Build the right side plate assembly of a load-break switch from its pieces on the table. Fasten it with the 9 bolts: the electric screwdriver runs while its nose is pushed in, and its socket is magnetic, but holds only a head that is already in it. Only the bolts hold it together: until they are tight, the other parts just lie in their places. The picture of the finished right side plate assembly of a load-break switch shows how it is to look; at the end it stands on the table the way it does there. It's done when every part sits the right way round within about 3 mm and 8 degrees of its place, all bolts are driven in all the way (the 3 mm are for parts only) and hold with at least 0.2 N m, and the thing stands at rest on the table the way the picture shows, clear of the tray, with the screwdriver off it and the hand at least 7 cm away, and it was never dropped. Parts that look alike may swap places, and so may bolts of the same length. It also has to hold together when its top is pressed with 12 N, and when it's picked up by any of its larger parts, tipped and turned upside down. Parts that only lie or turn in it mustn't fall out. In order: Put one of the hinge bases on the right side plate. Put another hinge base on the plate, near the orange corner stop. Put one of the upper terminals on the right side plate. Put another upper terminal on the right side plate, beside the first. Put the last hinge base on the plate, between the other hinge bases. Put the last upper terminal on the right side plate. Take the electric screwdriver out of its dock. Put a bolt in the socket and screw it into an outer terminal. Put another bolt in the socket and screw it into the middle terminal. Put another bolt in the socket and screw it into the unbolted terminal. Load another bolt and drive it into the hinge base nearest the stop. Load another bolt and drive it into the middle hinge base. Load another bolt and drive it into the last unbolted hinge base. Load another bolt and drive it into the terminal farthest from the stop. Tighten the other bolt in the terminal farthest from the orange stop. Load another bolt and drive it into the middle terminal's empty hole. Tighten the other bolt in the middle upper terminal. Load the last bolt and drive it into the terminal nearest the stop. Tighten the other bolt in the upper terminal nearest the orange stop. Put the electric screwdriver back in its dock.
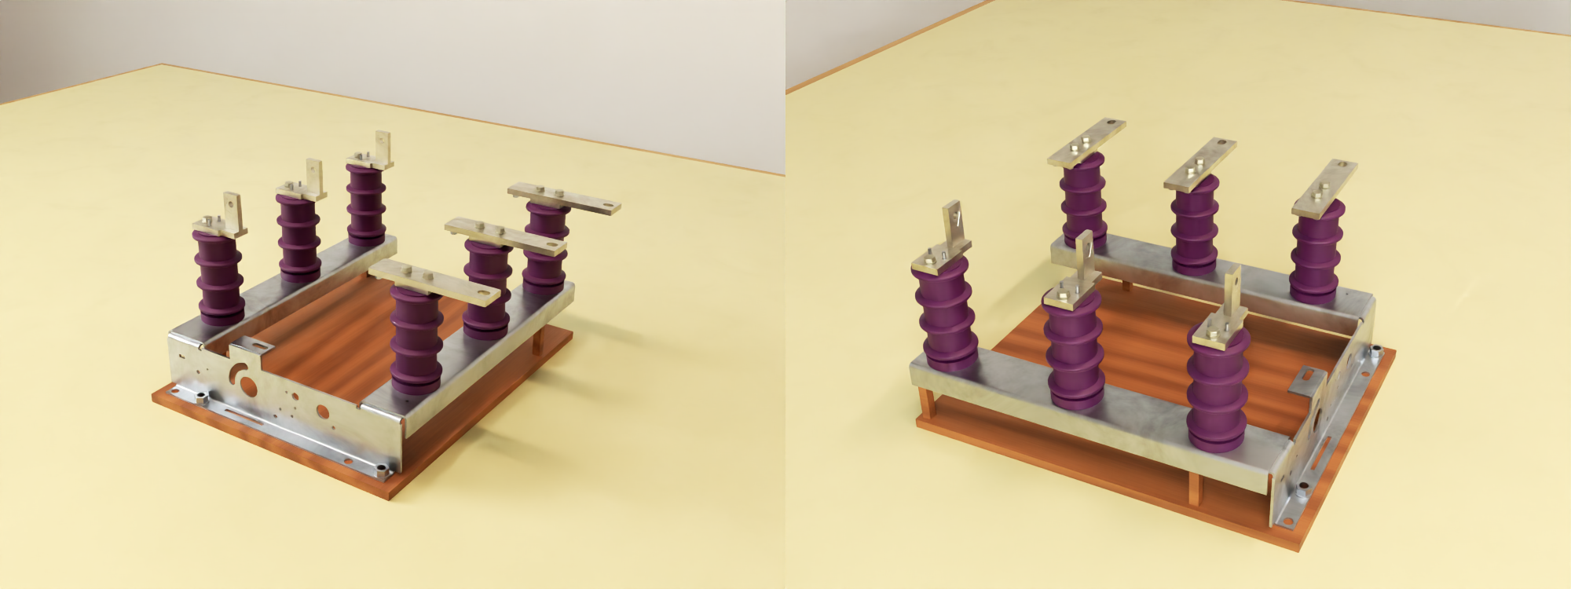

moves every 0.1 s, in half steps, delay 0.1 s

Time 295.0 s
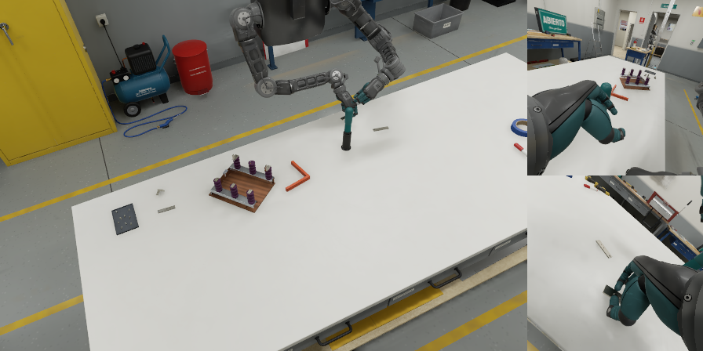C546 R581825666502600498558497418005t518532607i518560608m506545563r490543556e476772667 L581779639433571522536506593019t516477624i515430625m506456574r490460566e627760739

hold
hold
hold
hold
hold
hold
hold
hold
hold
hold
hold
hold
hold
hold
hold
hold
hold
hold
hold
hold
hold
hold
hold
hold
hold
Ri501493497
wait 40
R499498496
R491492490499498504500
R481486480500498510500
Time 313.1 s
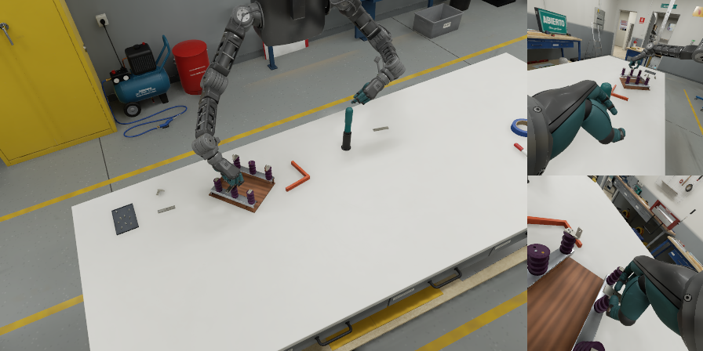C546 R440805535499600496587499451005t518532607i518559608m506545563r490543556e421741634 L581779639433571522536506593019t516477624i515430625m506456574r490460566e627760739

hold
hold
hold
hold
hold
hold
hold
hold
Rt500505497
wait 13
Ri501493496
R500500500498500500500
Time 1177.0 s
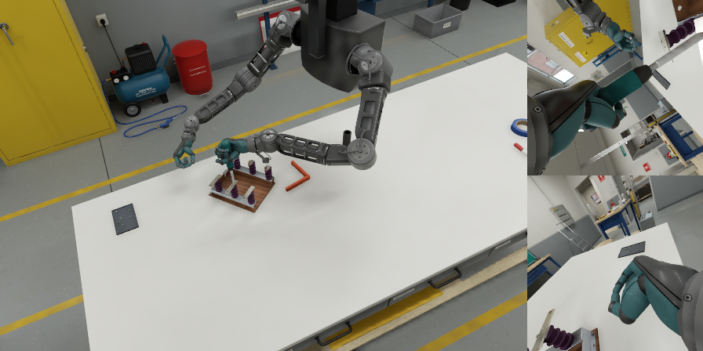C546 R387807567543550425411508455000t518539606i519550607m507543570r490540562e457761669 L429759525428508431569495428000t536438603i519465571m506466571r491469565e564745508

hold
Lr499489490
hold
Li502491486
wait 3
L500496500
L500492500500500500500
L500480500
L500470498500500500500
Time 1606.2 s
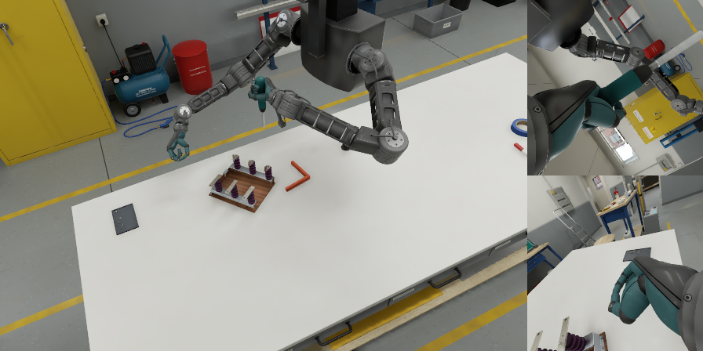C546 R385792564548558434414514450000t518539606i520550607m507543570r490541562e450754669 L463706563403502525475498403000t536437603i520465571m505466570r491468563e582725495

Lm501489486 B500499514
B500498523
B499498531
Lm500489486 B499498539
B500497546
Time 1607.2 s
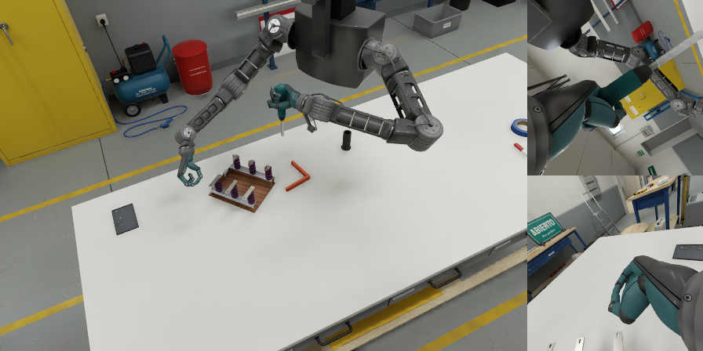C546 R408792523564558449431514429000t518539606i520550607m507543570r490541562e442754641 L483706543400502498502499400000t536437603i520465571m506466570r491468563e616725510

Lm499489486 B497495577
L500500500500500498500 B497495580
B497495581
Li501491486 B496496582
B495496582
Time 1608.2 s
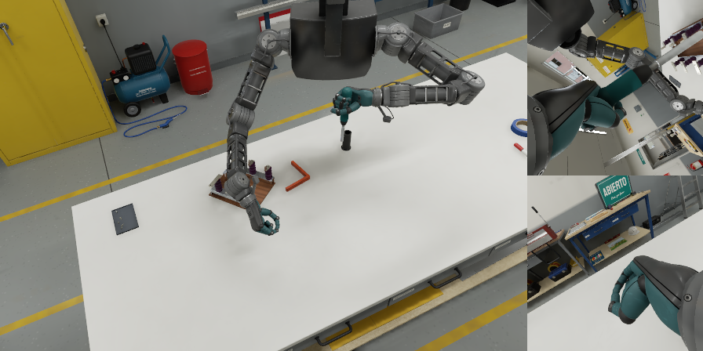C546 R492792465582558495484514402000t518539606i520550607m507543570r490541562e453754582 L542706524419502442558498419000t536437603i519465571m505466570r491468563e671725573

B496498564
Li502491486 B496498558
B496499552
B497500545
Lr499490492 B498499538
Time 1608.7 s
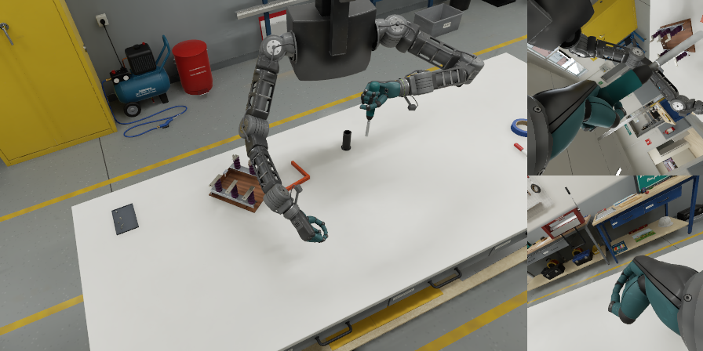C546 R533792459580558514507514401000t518539606i520550607m507543570r490541562e467754563 L567706528435502424576498435000t536437603i520465571m505466570r491468563e681725605

B499499530
B499500522
B499500513
B499500506
hold
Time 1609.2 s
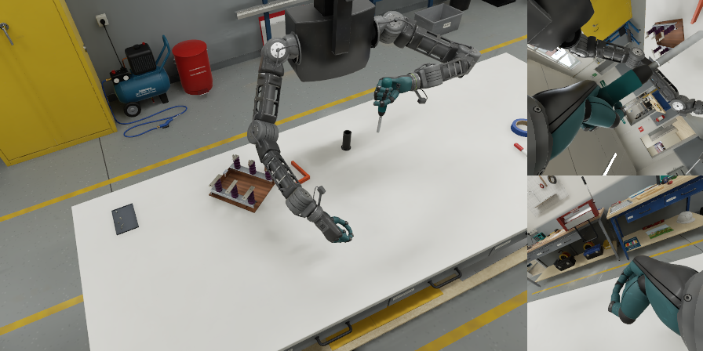C546 R552792459579558522517514402000t518539606i520550607m507543570r490541562e475754555 L579706531443503418582498443000t536437603i520464571m505466570r491468564e683725620

hold
hold
hold
hold
hold
hold
Lr499490491
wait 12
Lm501489487
hold
hold
hold
hold
Lm500489487
hold
hold
hold
Lm499488488
hold
hold
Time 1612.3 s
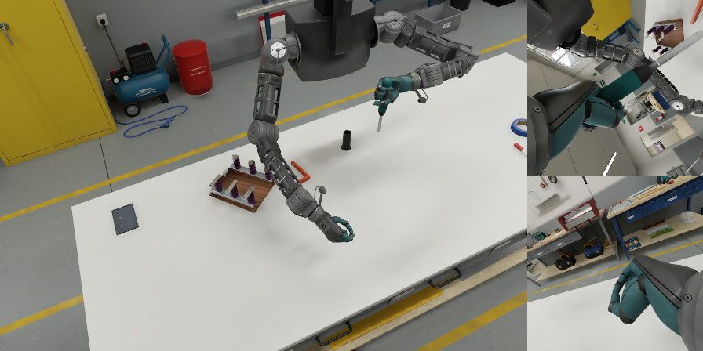C546 R552792459579558522517514403000t518539606i520550607m507543570r490541562e475754555 L579706531443502418582498443000t536437603i520464571m506466570r491468564e684725620

Lm500489487
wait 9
R494498501498502500500t500498504i499503504r500500501
R483498504497504503500t500482515i496521516m499500502r500500502
R464496511495508505500t498459519i495546518r500499503
R444490516494512508500t497455512i496550509m500500502r500499503
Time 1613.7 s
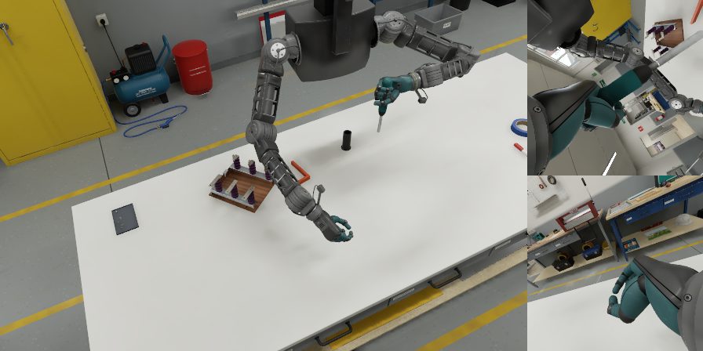C546 R549792459578559519515513402009t518529617i517563620m506543571r490541563e473755557 L579706531443502418582498443000t536437603i520464571m505466571r491468564e684725620

R425488523490516511500t499470502i500533499m500500503
R412488526489520513500t499485497
R406488529489522513500 Lm500489486
R404484528487524514500
R404484528489524513500
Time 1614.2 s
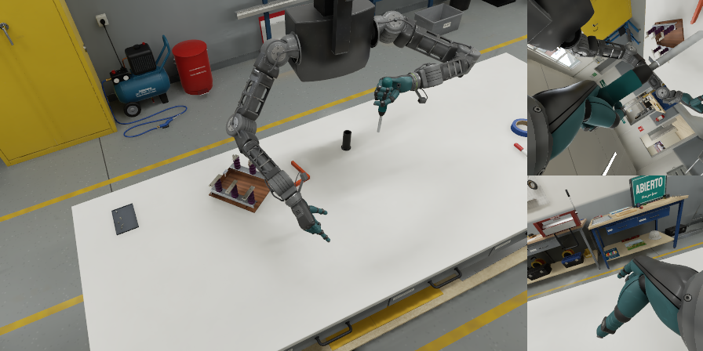C546 R526789465573569499496503400071t515488623i515605624m506543574r490540566e453755569 L579706531443503418582498443000t536437603i520464571m505466570r491468564e684725620

R402484528491524513500
R401484526491524513500
R404484528491524513500
R404486528493524512500
R404486528495526512500
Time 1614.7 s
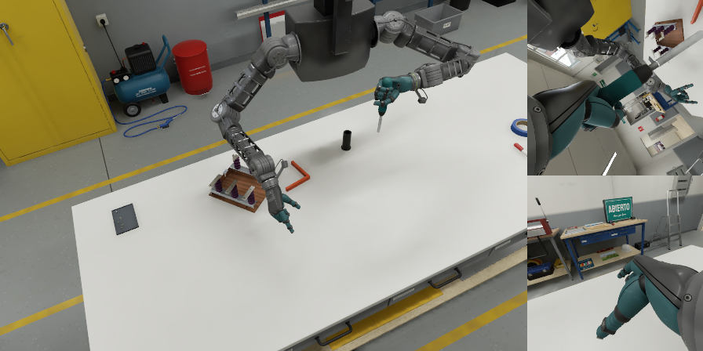C546 R499784472561576477473492404072t515488623i515605624m506543574r490540566e436751587 L579706531443503418582498443000t536437603i520464571m505466570r491468564e684725620

R404486528497526511500 Lr499491490
R404488528497526511500
R403488526496526509500
R406488527496526509500
R406486527498526509500 Lr499490491
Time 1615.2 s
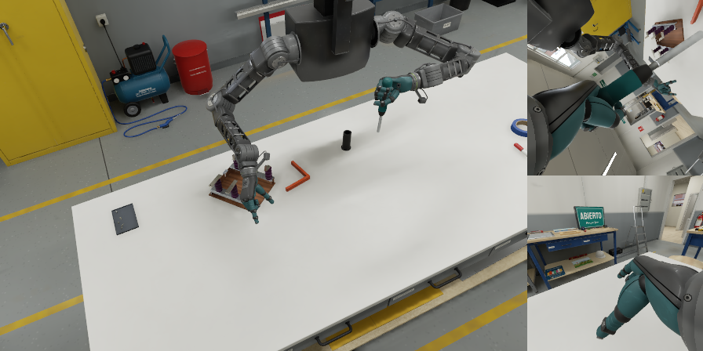C546 R471781479545580460452485414072t515488623i515605624m506543574r490540566e430750604 L579706531443503418582498443000t536437603i520465571m505466570r491469563e684725620

R405484525500528508500 Lm500489487
R405484523499528506500e502502541
R403486526499526506500
R403488526501526506500
R405486525503528505500
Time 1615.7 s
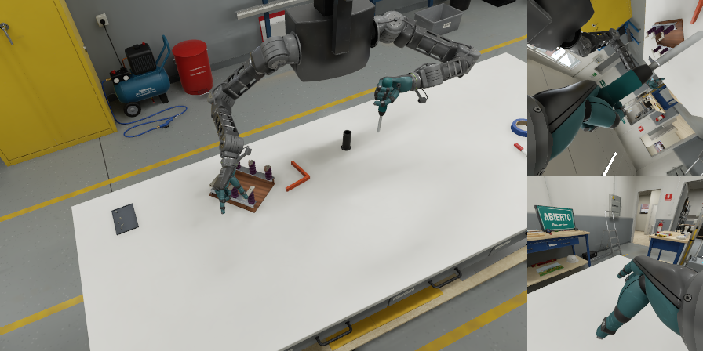C546 R444777487529582451433480429072t515488623i515605624m506543574r490540566e430750617 L579706531443502418582498443000t536437603i520465571m506466570r491468563e684725620

R405486525503528503500e501498522
R403486524503526503500
R401486524502526501500
R403488524502526501500e498496509 Lr500490492
R404488521504526501500
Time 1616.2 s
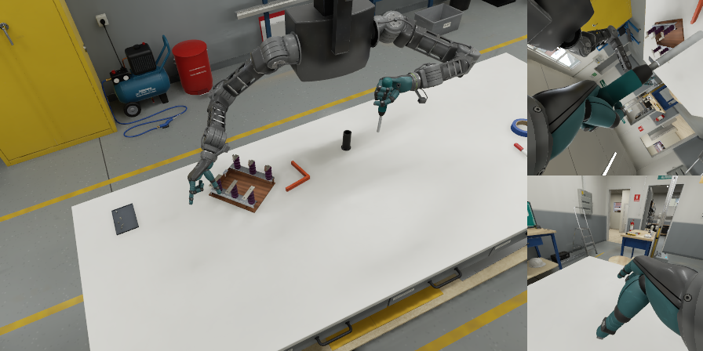C546 R417773494514584447417481447072t515488623i515605624m506543574r490540566e430750623 L579706531443502418582498443000t536437603i520465571m506466570r491468563e684725620

R402484522506526499500
R402484522505524497500e491490496
R402486522503524497500 Lr499490491
R402486522505524497500
R403484524505524497500e484482485
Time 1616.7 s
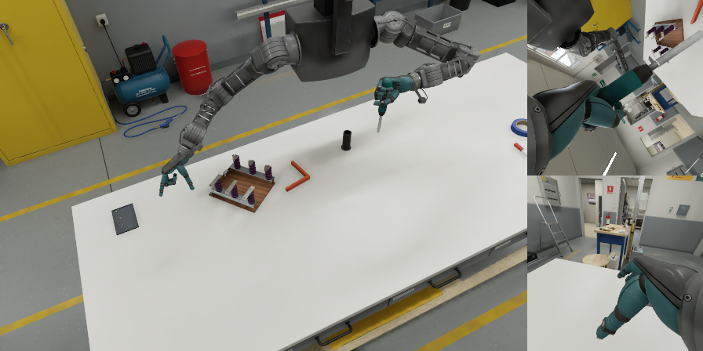C546 R390769500504586449407485467072t515488623i515605624m506543574r490540566e428748622 L579706531443502418582498443000t536437603i520464571m506466570r491468564e684725620

R403484524505524497500
R403486526507522494500
R403484524506522492500e481474474
R401482524506522492500
R401484524506520492500
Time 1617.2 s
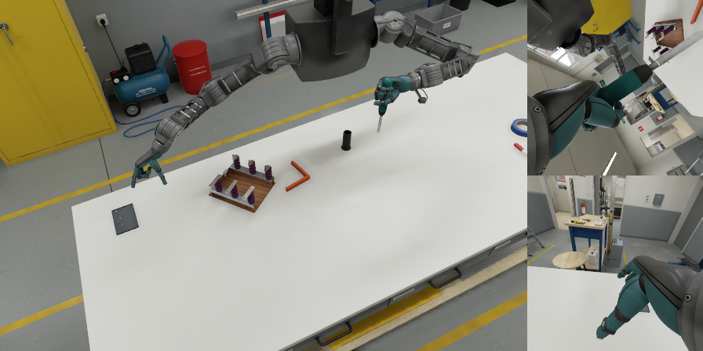C546 R363765507499589454401492487072t515488623i515605624m506543574r490540566e424743617 L579706531443502418582498443000t536437603i520464571m506466570r491468564e684725620

R403486524506520492500
R403486524508520490500e477454458
R403484524508518490500
R406484521506516490500
R418488518504514491500 Lr498490491
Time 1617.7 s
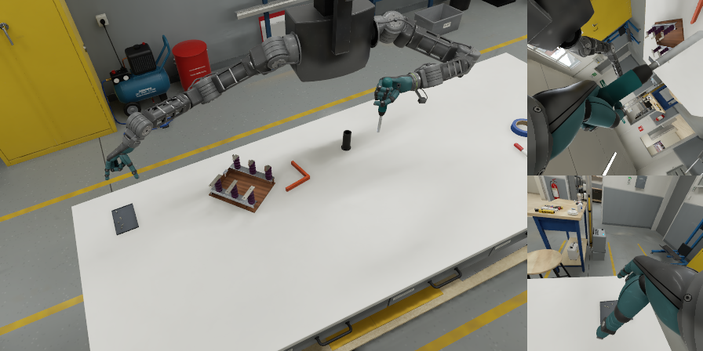C546 R336761515501592460400502504072t515488623i515605624m506543574r490540566e418732606 L579706531443502418582498443000t536437603i520464571m506466570r491468564e684725620

R437492513504512493500
R457494509503508497500
R474496504502504500500 Li501491487
R490500502
Lr499490491
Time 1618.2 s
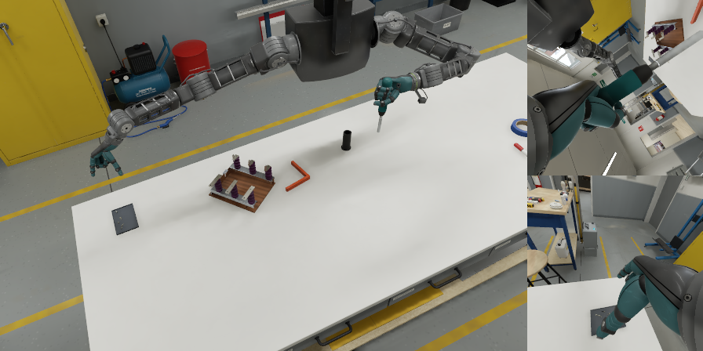C546 R323760518503592462401508511072t515488623i515605624m506543574r490540566e416720594 L579706531443502418582498443000t536437603i519464571m506466570r490468563e684725620

hold
hold
Lr500490491
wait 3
Lm499489488
R500502500 L500502500
R500510500 L500508500
R500520500e498514500 L500518500m500489487e500520500
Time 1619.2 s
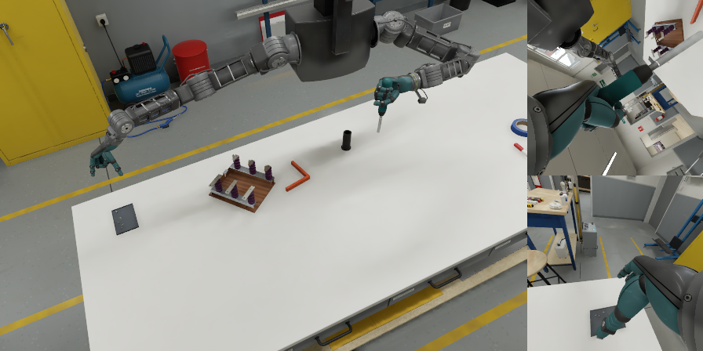C546 R323760518502593462401507511072t515488623i515605624m506543574r490540566e416720594 L579707531443502418582498443000t536437603i519464571m505466571r491468564e684725620

R500528500e498528500 L500526500
R500534500e498538500 L500536500i502491486e501536498
R501540498e500544500 L502540500e502540500
R500550500e500552500 L502550500e502550500
R500558500e500558500 L500556500e502556500
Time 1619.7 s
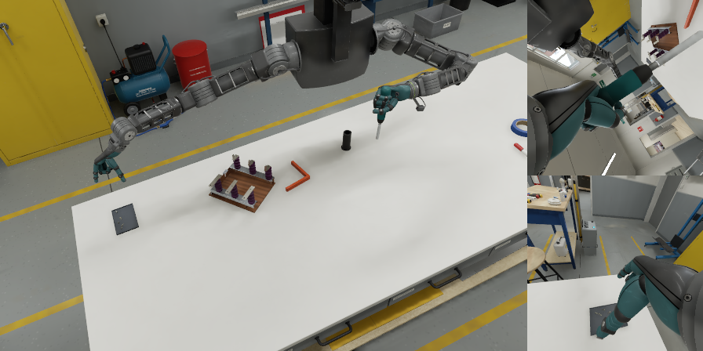C546 R323770518502592462401507511072t515488623i515605624m506543574r490540566e416728594 L579716531443502418582498443000t536437603i520464571m505466570r491468564e683734620

R500564500e498564500 L500562500e503560497
R500568500e496570501 L500566500r499490491e505566497
R500572500e495576503 L500570500e507572494
R500574498e491582504 L500572500m500489487e510574491
R498574499e489586505 L500574500e514576488
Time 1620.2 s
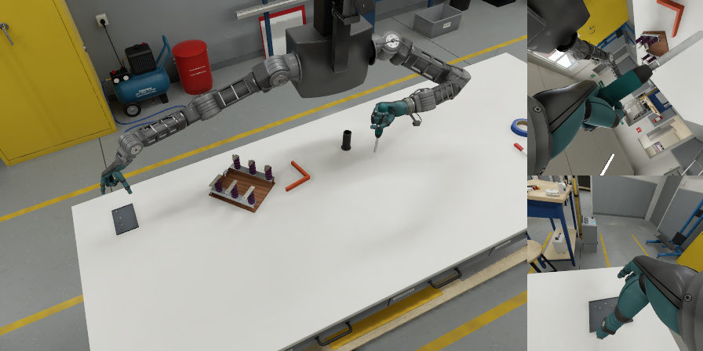C546 R324788518502592462401507511072t515488623i515605624m506543574r490540566e417744593 L579735531443502418582498443000t536437603i520464571m505466570r491468564e682751622

R498574499e485588508 L502574500e517580486
R498574499e480592511 L502572500e520580483
R497570497e476592512 L500570500e525580477
R497566497e474594513 L500566502e529578474
R497562497e471594515 L500560502e532576471
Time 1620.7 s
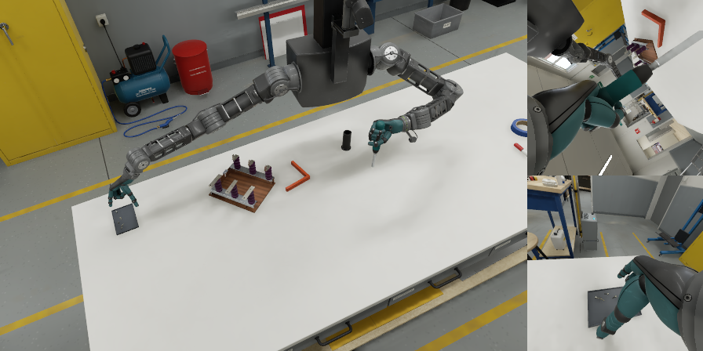C546 R324808518501592461401506511072t515488623i515605624m506543574r490540566e419762592 L579755531443503418582498443000t536437603i520464571m505466570r491468564e680770624

R497554495e469590516 L502554501i502492486e536572469
R495546495e467584516 L502548500e537568466
R495540495e465580517 L502540500e537560466
R495532495e465572517 L500532502m500489486e539552466
R495524495e465560517 L500522502e537542468
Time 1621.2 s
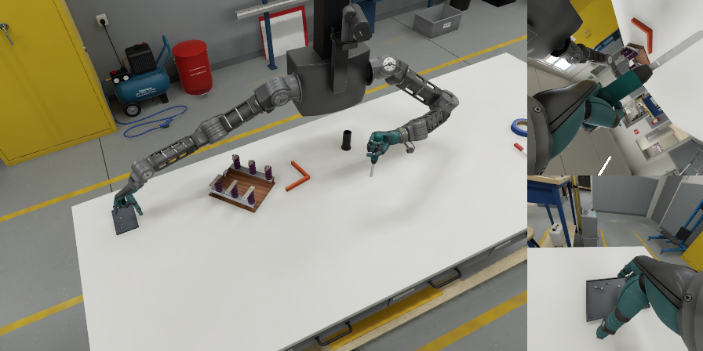C546 R324822518501592461401506511072t515488623i515605624m506543574r490540566e420775592 L579768531443503418582498443000t536437603i520464571m505466570r491468564e679784624

R495514497e467548516 L500514502e534532469
Re471536515 Le531520474
R497500497e476526512 Le527512477
Re482516509 L502498500e520506483
Re487510507 Le516504488
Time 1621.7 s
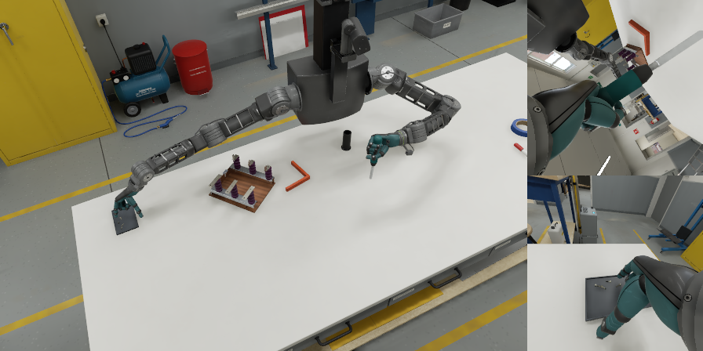C546 R323824518502592462401507511072t515488623i515605624m506543574r490540566e417782593 L579771531443503418582498443000t536437603i520464571m505466570r491468564e682789622

hold
hold
hold
hold
hold
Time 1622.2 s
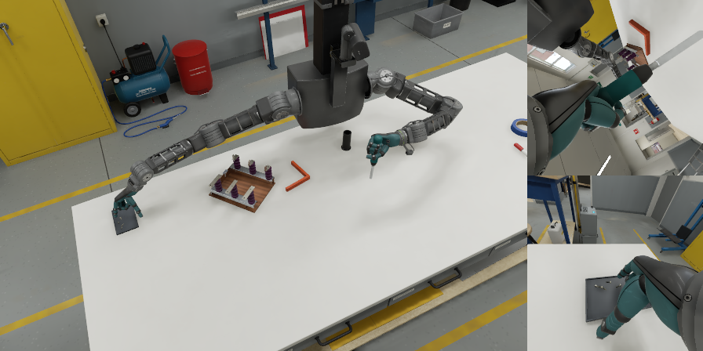C546 R323824518502592462401507511072t515488623i515605624m506543574r490540566e416783594 L579771531443502418582498443000t536437603i520464571m505466570r491468564e683790620

Li501492486
Lr498490491
hold
hold
hold
Lr499490491
Lm500489487
hold
Lr500490491
hold
hold
hold
hold
hold
hold
hold
hold
hold
hold
hold
hold
hold
hold
hold
Li502492486
hold
Lr499490491
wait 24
R501502494 Lr498490491
R498506484
R499510478 Li501491486
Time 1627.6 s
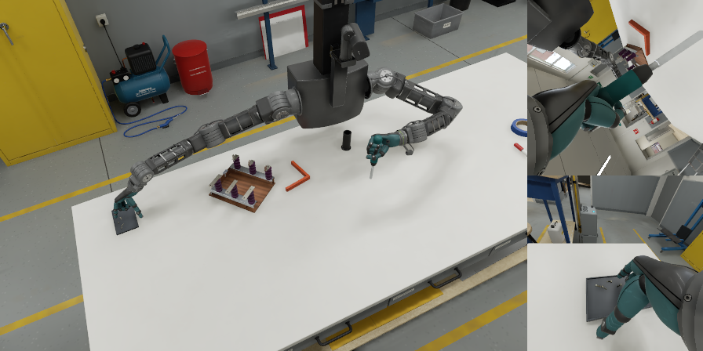C546 R323825517502593462401507511072t515488623i515605624m506543574r490540566e416783593 L579771531443502418582498443000t536437603i520464571m506466570r490468563e683790620

R498514474
R497514480500502500500
R498512492 Lr499490491
R500510498
hold
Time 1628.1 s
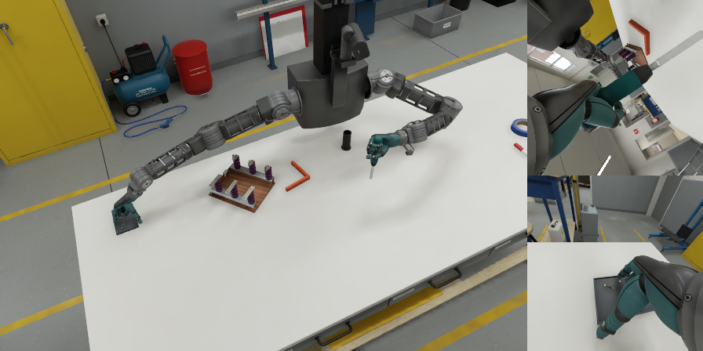C546 R323828512502593462401507512072t515488623i515605624m506543574r490540566e417779587 L579771531443502418582498443000t536437603i519464571m505466570r490468563e683790620

R502502501 Lr500490491
R504504501
R504504501
R505502503
R507502502
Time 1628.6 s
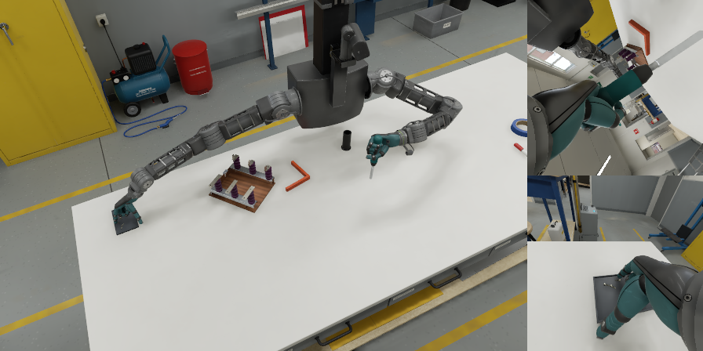C546 R323829512502593462401507512072t515488623i516606623m506543574r490540566e417780588 L579771531443502418582498443000t536437603i519464571m505466570r491468564e683790620

Ri499500500
R504500501
R504500501
R506500501
R506500501i500499500
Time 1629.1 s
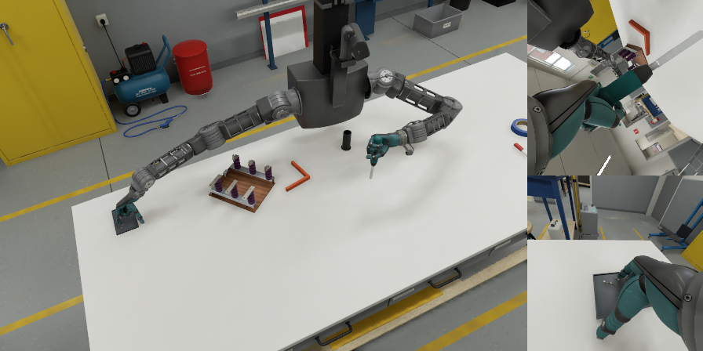C546 R325829513502592462401507512072t515488623i515606623m506543574r490540566e416782590 L579771531443502418582498443000t536437603i519464571m505466570r491468564e683790620

R506500501
Li502492486
R504500499
R504500499
R504496499
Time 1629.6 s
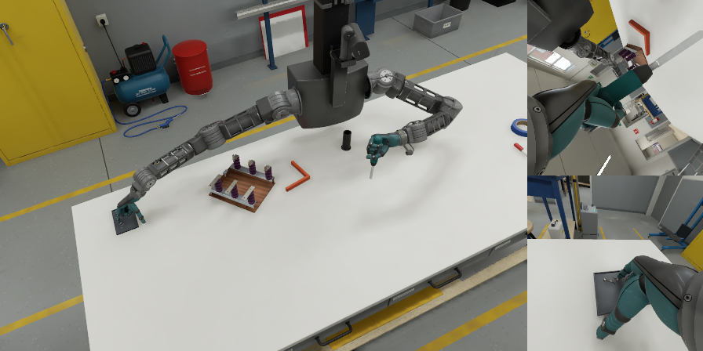C546 R326829513502592462401507512072t515488623i515605623m506543574r490540566e416783591 L579771531443502418582498443000t536437603i520464571m506466570r491468564e683790620

R502490500
R499482504
R498474509
R499480513
R500492518
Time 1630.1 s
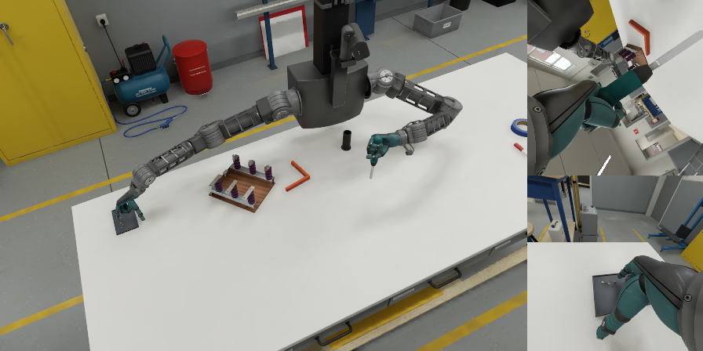C546 R326825514502592462401507512072t515488623i515605623m506543574r490540566e416783593 L579771531443502418582498443000t536437603i520464571m506466570r491468564e683790620

R500500516
hold
hold
hold
Lr499490491
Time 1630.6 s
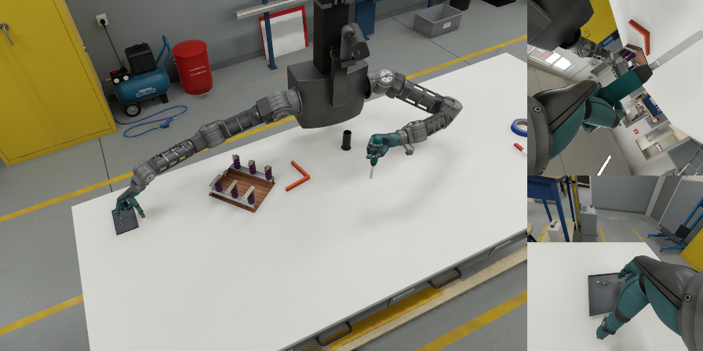C546 R326824517502593462401507512072t515488623i515605623m506543574r490540566e416785596 L579771531443502418582498443000t536437603i520464571m506466570r491468564e683790620

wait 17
Lr498491491
hold
hold
hold
Lr499490491
hold
hold
Lr500490491
hold
hold
hold
hold
hold
hold
hold
hold
hold
Li501491486
hold
hold
hold
Lr499490491
hold
hold
hold
hold
hold
hold
hold
hold
hold
hold
hold
hold
hold
hold
Li502492486
hold
hold
hold
hold
hold
hold
hold
hold
hold
hold
hold
Lr499490492
hold
hold
Lm499489488
hold
hold
Lm500489487
hold
Lr499491491
hold
hold
hold
hold
hold
Lm500489487
hold
R502502491
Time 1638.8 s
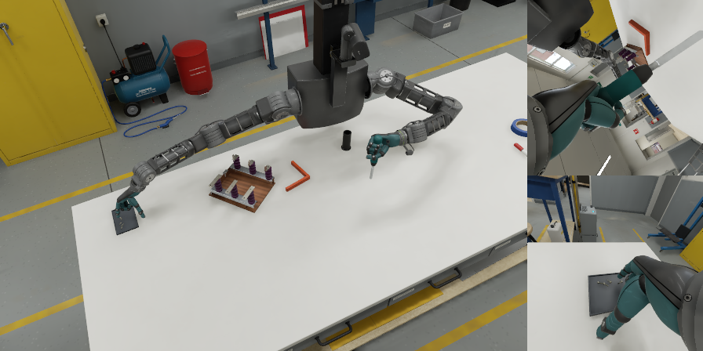C546 R326824517502593462401507512072t515488623i515605623m506543574r490540566e416785596 L579771531443502418582498443000t536437603i520464571m505466571r491468564e683790620

R502506483
R502508473500498500500
R502510467
R502508475
R501510487
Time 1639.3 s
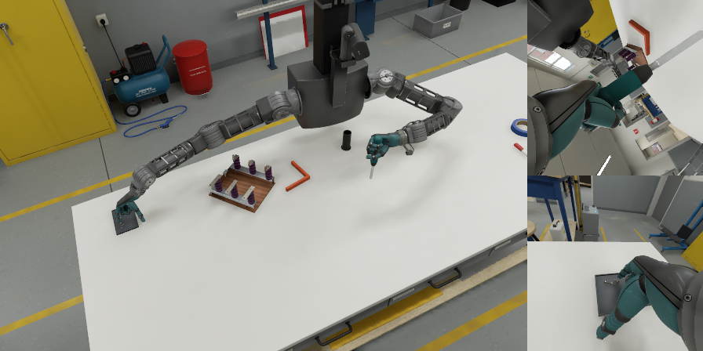C546 R326826511502593462401507511072t515488623i515605623m506543574r490540566e416782591 L579771531443502418582498443000t536437603i520464571m505466571r491468564e683790620

R500512498
R500508500 Lm500489486
R502504501 Lr499491491
R503502503
R503502505
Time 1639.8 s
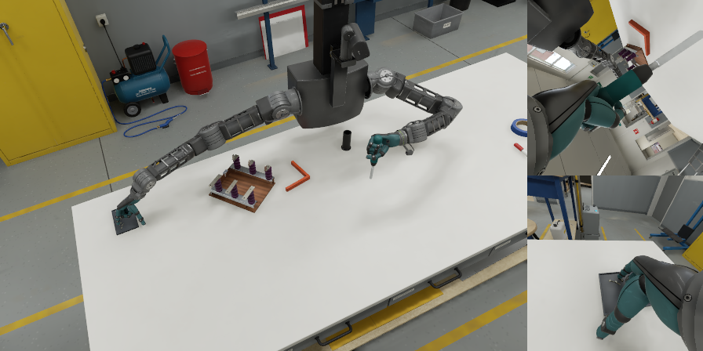C546 R327828510502593462401507511072t515488623i515605623m506543574r490540566e417782589 L579771531443502418582498443000t536437603i520464571m505466570r491468564e683790620

R504500507
R506500509
R506500509
R506500509
R506500507e497506519 Lr500490491
